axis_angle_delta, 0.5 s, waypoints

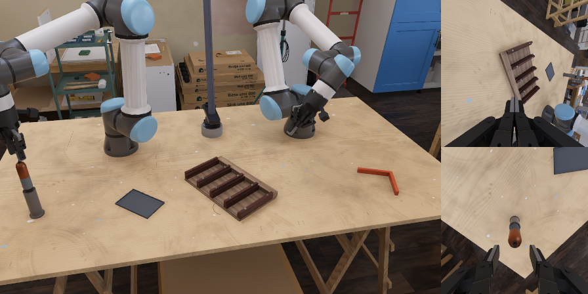R 441 -690 1017, -1 1 -100, 76 65 0, 50. L 412 223 989, 11 -61 -79, 14 -77 62, 0. Camera 1469 -268 1615, -83 18 -53, 20 98 1

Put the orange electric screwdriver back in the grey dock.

right position: 0.0 -0.1 1.5; rotation: 0.80 0.60 -0.01 0.4
left position: 0.0 0.0 0.0
